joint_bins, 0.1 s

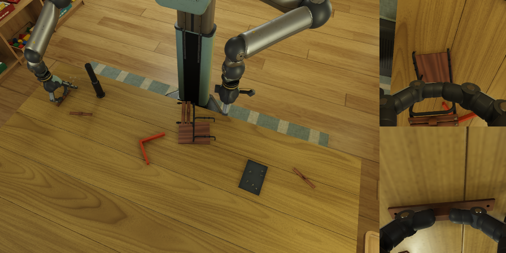R joints 68 48 -120 43 -46 30 -82, 511 -531 6, -3 18 -98, -100 0 3, 13, tips 0 -17 128, 23 93 136, 0 14 129, -23 84 143. L joints 105 64 -111 115 -80 2 -29, 454 344 265, 0 0 -100, 99 17 0, 0, tips 0 7 128, 23 -81 144, 0 -4 130, -23 -80 144. Torso joints 835. Base. Camera 1104 439 1143, -50 -19 -85, -36 93 0

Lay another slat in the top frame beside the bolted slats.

129 129 128 130 127 127 128 0 128 128 128 128 128 128 128 128 128 128 128 128 128 128 128 128 128 128 128 0 128 128 128 128 128 128 128 128 128 128 128 128 128 128 128 128
